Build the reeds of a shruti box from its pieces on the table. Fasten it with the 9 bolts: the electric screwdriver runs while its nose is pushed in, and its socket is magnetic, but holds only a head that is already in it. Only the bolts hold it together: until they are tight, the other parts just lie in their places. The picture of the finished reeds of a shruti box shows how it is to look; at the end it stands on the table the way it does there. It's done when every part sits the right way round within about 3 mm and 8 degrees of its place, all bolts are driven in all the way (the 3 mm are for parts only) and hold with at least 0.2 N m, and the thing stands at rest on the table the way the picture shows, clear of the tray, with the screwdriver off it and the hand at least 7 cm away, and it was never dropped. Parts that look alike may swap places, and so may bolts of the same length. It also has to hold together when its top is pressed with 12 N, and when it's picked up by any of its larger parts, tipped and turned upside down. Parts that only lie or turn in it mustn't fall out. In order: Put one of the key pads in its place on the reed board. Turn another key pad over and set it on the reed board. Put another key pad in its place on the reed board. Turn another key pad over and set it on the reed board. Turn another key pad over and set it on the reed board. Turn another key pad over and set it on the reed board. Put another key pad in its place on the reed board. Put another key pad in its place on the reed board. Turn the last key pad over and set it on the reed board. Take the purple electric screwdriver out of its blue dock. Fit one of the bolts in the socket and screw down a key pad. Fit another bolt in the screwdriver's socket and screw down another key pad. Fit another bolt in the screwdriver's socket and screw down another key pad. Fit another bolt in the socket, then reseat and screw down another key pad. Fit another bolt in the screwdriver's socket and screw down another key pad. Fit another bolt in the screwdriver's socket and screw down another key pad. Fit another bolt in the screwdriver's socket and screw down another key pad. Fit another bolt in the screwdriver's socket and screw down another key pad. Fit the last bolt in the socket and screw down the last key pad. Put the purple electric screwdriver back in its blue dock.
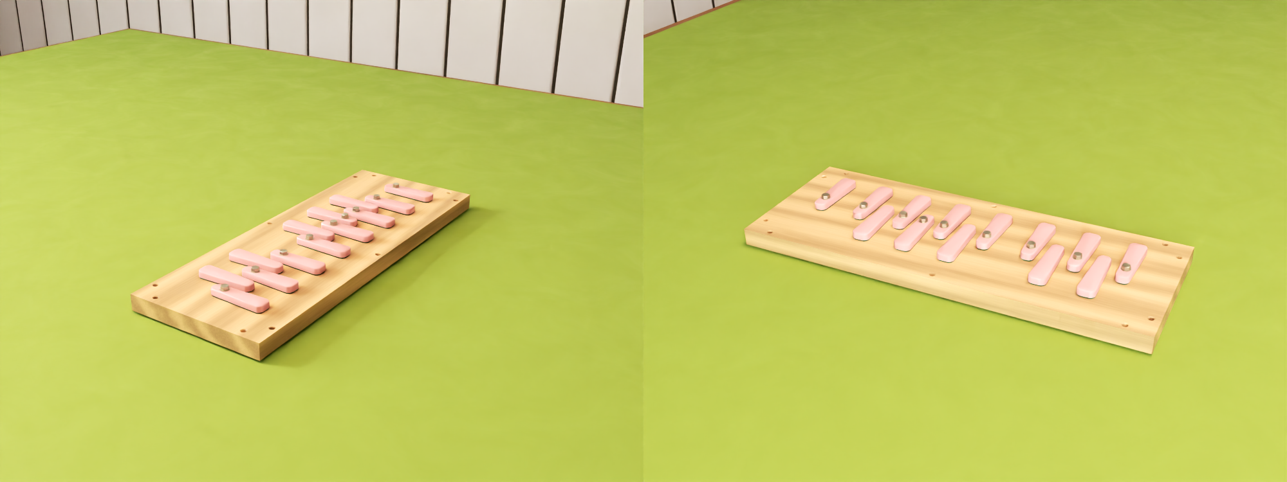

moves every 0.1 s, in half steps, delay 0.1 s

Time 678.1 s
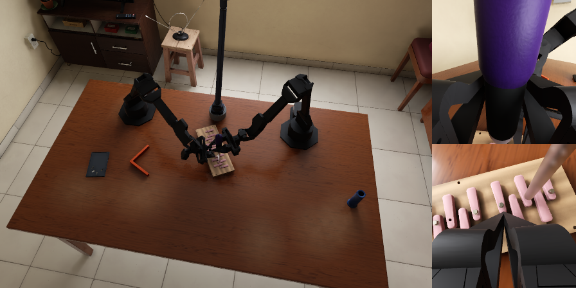C557 R500842455559581502512494401000 L495801444408499461461505592029

hold
hold
hold
L493470500
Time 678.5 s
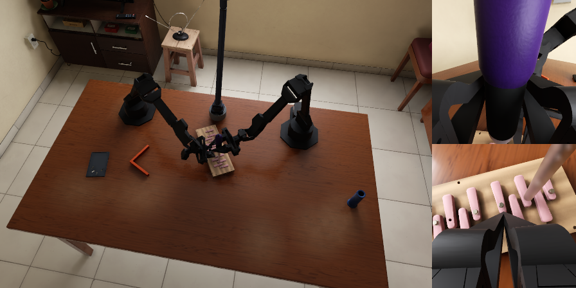C557 R500842455559581502512494401000 L495801444408498461461505592029

hold
hold
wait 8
L493472500
L494480501498500506500
